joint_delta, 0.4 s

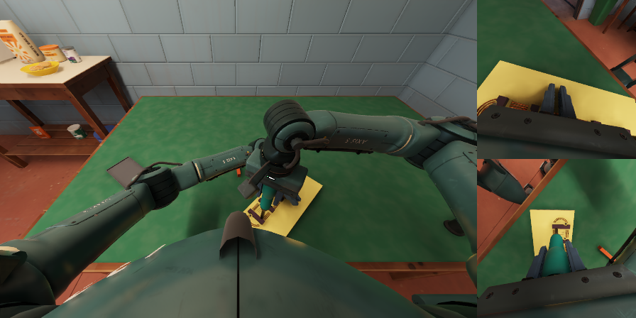R joints 79 30 -78 130 -94 101 -52, 303 -73 155, 1 0 -100, 50 86 0, 35. L joints 56 -3 -75 62 -78 71 -78, 359 -188 27, -50 -59 -63, -77 64 0, 9. Torso joints 340. Base. Head 0 48. Camera 107 0 507, 67 0 -74, 0 -100 0

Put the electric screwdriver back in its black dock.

R559507501501559491505466 L502500500502499500503501 T498 B500500500 E499500
